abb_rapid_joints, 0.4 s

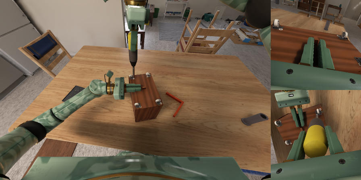R joints 122 7 -93 69 -104 115 -72, 513 12 379, -2 9 -100, 99 13 0, 37. L joints 38 34 -50 104 -69 45 -89, 439 -16 194, 5 -100 -3, -100 -5 0, 10. Torso joints 297. Base. Head 0 54. Camera 156 0 563, 59 0 -81, 0 -100 0
T_ROB_R: MoveAbsJ [121.8,6.5,-92.9,69.2,-104.0,115.2,-72.1], vmax, fine, tool0;
T_ROB_R: g_MoveTo 37.0;
T_ROB_L: MoveAbsJ [38.3,34.0,-50.3,103.8,-68.7,44.8,-89.2], vmax, fine, tool0;
T_ROB_L: g_MoveTo 10.2;
Set_torso [297.2];
Set_base [0.0,0.0,0.0];
Set_head [0.0,53.9];

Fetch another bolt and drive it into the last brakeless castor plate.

T_ROB_R: MoveAbsJ [121.5,6.4,-93.0,69.2,-104.1,115.0,-72.0], vmax, fine, tool0;
T_ROB_R: g_MoveTo 0.0;
T_ROB_L: MoveAbsJ [38.2,34.0,-50.4,103.7,-68.7,44.9,-89.4], vmax, fine, tool0;
T_ROB_L: g_MoveTo 10.0;
Set_base [-0.1,0.0,0.0];
Set_head [0.0,53.8];
